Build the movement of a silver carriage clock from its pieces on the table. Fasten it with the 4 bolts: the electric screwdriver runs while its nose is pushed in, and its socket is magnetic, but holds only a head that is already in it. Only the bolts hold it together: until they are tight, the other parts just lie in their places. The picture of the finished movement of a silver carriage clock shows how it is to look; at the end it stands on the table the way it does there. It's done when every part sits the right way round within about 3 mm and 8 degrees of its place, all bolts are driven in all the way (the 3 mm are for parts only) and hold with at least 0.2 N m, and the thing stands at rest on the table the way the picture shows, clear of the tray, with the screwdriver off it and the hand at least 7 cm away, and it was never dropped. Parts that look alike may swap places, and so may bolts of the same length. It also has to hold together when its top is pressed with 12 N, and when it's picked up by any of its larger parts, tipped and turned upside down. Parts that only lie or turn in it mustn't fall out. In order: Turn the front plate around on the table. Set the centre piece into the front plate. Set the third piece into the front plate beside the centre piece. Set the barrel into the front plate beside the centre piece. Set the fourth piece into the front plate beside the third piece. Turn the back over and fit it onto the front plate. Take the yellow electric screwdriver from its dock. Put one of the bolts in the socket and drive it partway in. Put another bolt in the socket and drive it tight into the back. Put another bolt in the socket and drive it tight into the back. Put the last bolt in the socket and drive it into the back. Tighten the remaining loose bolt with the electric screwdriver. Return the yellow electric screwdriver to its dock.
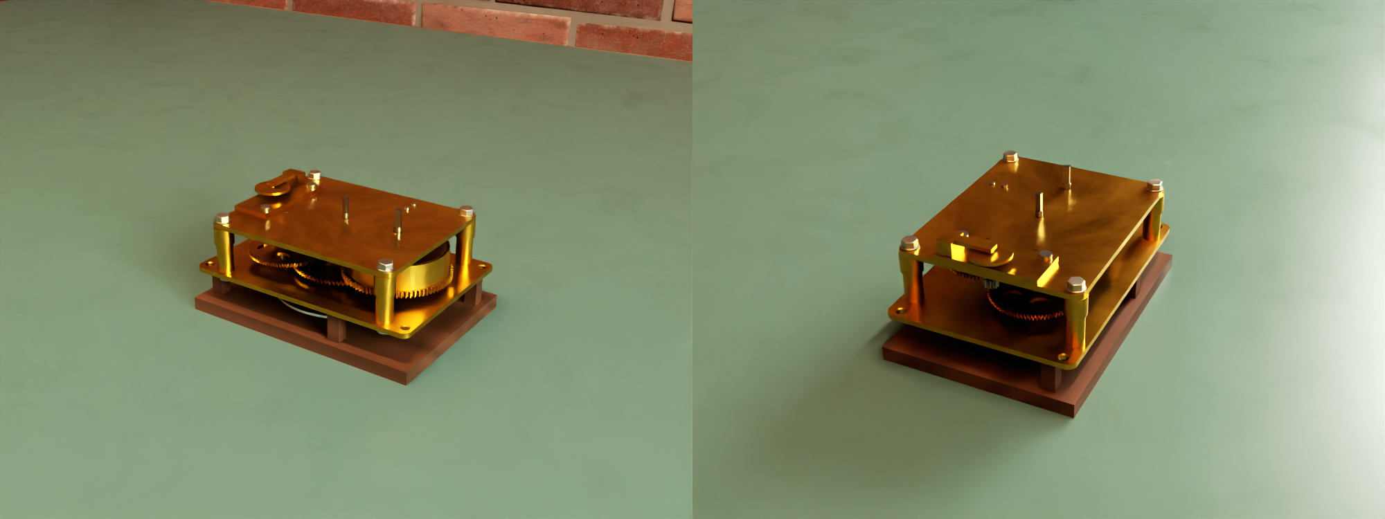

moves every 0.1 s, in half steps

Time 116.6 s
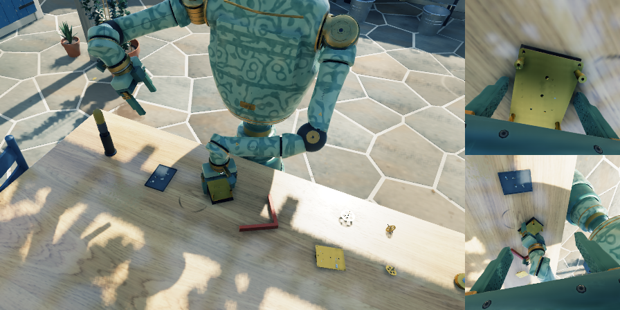C546 R437660460538592506518486597090e400635520 L494743439500600500404500472094e565673437

hold
L500498500501500502460
L500498500501500502460
L501500502500500500460
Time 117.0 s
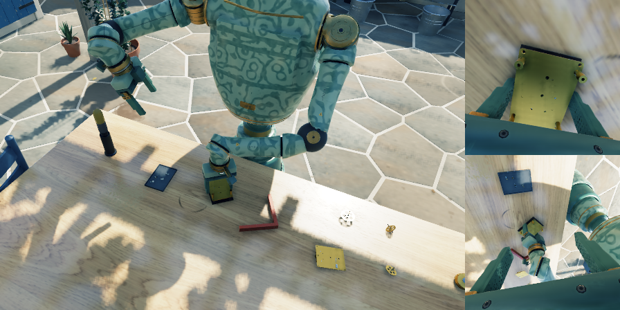C546 R437660460538592506518486597090e400635520 L494743439499600500404500472076e565673437

L500500500500500500490
L500500500500500500490
L500500500500500500490
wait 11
L500496500
L501492502
L498484501500504500500
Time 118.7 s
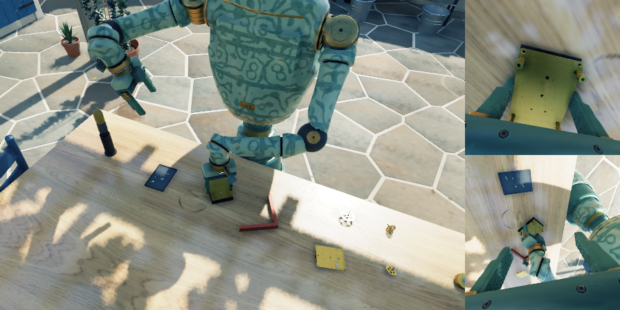C546 R437660460538592506518486597090e400635520 L494742439499600500404500473076e565673437

L498478501500510500500
L496478502500524500500
L494486501500542500500
L493494499500556500500
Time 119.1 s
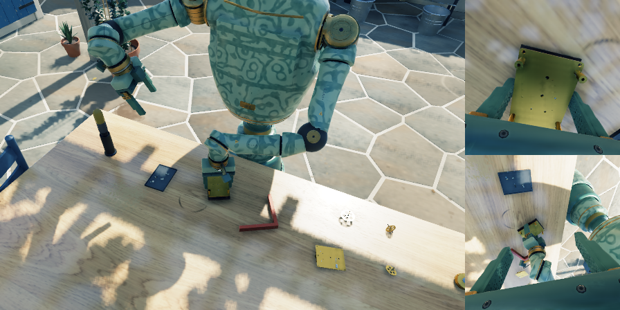C546 R437660460538592506518486597090e400635520 L493739439499600500400500495076e564671436

L492498497500562500500
L490496498500564500500
L490496498500564500500
L492498497500564500500
